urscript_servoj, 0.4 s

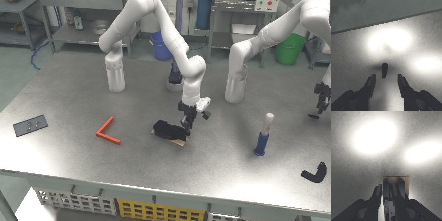R joints 48 48 -7 80 7 53 9, 400 113 71, 0 0 -100, 92 -40 0, 21. L joints -39 45 56 111 -49 52 42, 168 736 72, 0 0 -100, 98 -19 0, 47. Camera 1390 158 978, -76 -12 -64, -15 99 0
servoj([0.8460, 0.8326, -0.1254, 1.3967, 0.1189, 0.9237, 0.1532]) # right
rq_move(192) # right
servoj([-0.6875, 0.7829, 0.9788, 1.9412, -0.8481, 0.8995, 0.7366]) # left
rq_move(113) # left

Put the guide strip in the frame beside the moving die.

servoj([0.7485, 0.6950, -0.1429, 1.5382, 0.1161, 0.9214, 0.2260]) # right
